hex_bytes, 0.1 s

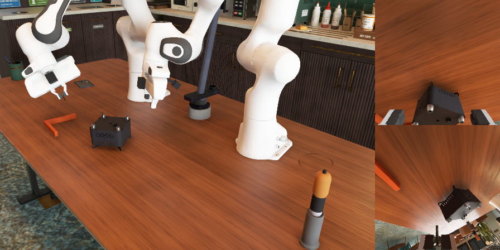R -473 451 1211, 50 81 -31, 84 -37 38, 8. L -133 454 1167, -16 99 -6, 35 0 -94, 80. Camera 1368, 1 43 90, 100 -1 0

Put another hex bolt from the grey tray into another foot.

7338568A78297DB729EE7800800800800800800010
